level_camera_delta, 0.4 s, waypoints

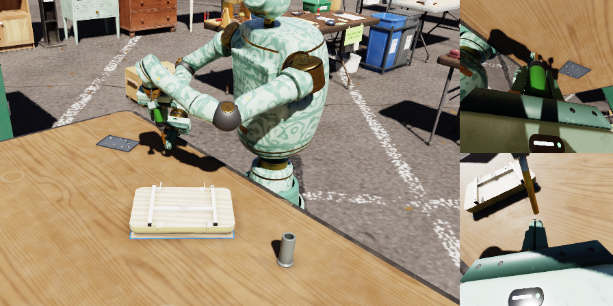R -185 771 1505, -19 48 -86, -98 0 22, 2. L -207 629 1435, 8 93 36, -98 1 18, 33. Base. Camera 849, 3 47 88, 100 -6 0

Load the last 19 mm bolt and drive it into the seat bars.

R504501494500500500498 L500499500500500500490 B499499500
